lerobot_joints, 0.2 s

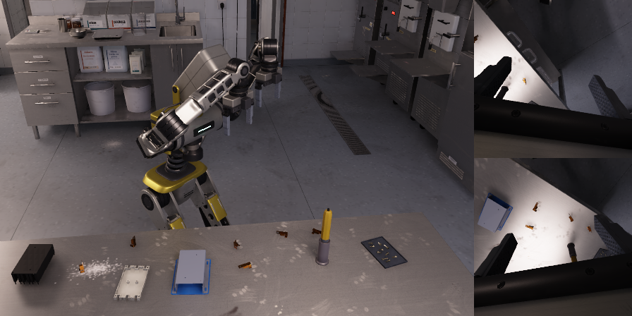R joints 127 20 -76 87 -53 115 -100, 336 -56 1195, 0 1 -100, 0 100 1, 110. L joints -9 138 55 105 -32 104 -129, 277 199 1201, 1 0 -100, 0 100 0, 110. Torso joints 341. Base. Camera 1247 -1146 1864, -56 67 -49, 77 64 0
{"right_j1.pos": 126.7, "right_j2.pos": 20.1, "right_j3.pos": -75.6, "right_j4.pos": 87.2, "right_j5.pos": -53.4, "right_j6.pos": 115.0, "right_j7.pos": -99.7, "right_grip.pos": 100, "left_j1.pos": -8.8, "left_j2.pos": 138.1, "left_j3.pos": 54.7, "left_j4.pos": 104.9, "left_j5.pos": -31.6, "left_j6.pos": 104.0, "left_j7.pos": -128.6, "left_grip.pos": 100, "t1.pos": 341.3, "forward.pos": 0.0, "left.pos": 0.0, "turn_left.pos": 0.0}

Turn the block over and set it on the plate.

{"right_j1.pos": 126.8, "right_j2.pos": 21.8, "right_j3.pos": -75.5, "right_j4.pos": 88.5, "right_j5.pos": -53.0, "right_j6.pos": 115.3, "right_j7.pos": -98.5, "right_grip.pos": 100, "left_j1.pos": -10.2, "left_j2.pos": 139.7, "left_j3.pos": 55.4, "left_j4.pos": 103.9, "left_j5.pos": -31.5, "left_j6.pos": 103.2, "left_j7.pos": -129.8, "left_grip.pos": 100, "t1.pos": 341.3, "forward.pos": 0.0, "left.pos": 0.0, "turn_left.pos": -2.3}
